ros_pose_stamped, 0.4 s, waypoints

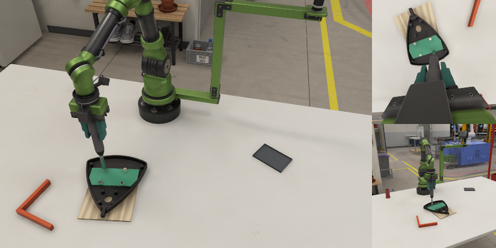R 362 -78 186, 1 1 -100, 6 -100 -1, 35. Camera 1006 356 878, -72 -18 -67, -24 97 0
pose: {position: {x: 0.3618, y: -0.0782, z: 0.1865}, orientation: {x: -1.000, y: -0.029, z: -0.007, w: 0.004}}
gripper: {position: 0.0346}

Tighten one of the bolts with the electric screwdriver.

pose: {position: {x: 0.3599, y: -0.0787, z: 0.1844}, orientation: {x: -1.000, y: -0.029, z: -0.005, w: 0.003}}
gripper: {position: 0.0000}
